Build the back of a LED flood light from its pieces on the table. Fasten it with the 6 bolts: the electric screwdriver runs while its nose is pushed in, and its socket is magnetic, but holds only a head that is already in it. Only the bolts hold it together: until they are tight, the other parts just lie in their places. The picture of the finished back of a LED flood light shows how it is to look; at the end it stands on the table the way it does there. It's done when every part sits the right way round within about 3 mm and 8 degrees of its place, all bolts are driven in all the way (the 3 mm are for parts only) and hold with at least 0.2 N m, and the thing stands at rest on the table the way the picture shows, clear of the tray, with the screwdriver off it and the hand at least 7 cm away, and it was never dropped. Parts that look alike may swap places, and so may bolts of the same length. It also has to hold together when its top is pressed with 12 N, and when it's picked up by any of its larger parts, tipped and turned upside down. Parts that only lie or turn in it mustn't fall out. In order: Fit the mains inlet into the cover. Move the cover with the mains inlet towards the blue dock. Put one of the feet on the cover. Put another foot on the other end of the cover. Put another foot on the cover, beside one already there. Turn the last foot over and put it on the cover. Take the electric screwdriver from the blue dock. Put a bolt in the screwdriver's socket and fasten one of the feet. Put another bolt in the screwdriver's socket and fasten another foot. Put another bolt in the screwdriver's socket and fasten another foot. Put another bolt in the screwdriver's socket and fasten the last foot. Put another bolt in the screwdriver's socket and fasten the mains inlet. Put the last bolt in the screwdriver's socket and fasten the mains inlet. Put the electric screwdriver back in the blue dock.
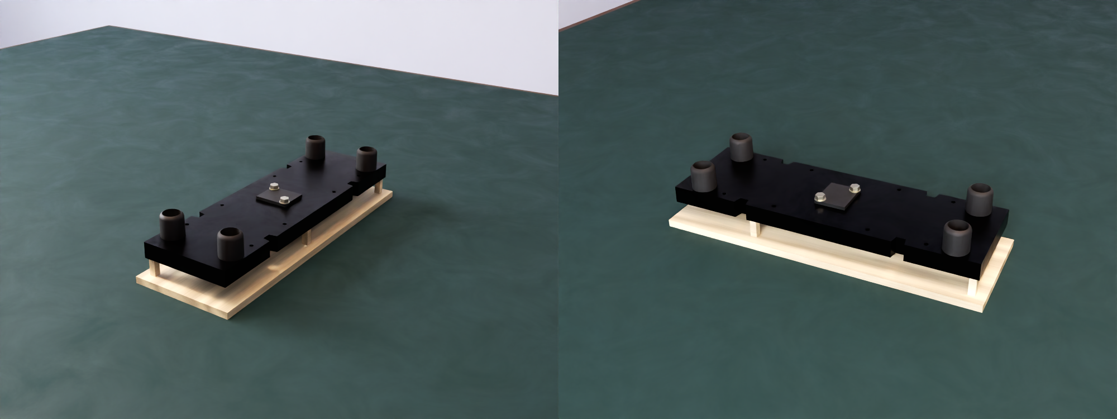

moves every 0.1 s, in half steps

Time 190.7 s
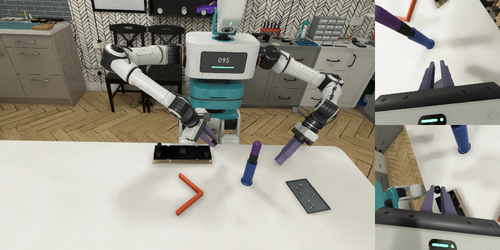C535 R533655438556580523455552427019e435572453 L599659415447581477520539590017e672608492

R481506521508540550500e556408488 L569516456502530450500
R481506521506542548500e554430488 L571520458506532452495
R483506521502544546500e556446488 L571518458508532452500
R483506521499546544500 L569518458510532452500
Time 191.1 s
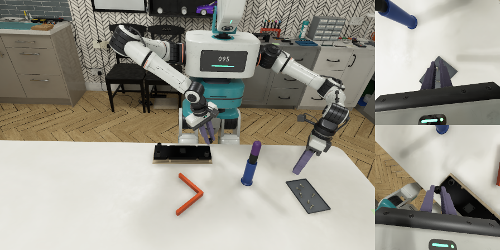C535 R529656444526596511417528452019e447556451 L616663404479597491555519581012e664607476

R483502521495548542500e578444493 L561528464509530458500
R481504521493548542500 L549538472509524468500
R485522520493538532500 L529542483507514480500
R490542514495526522500 L510536494502506492503
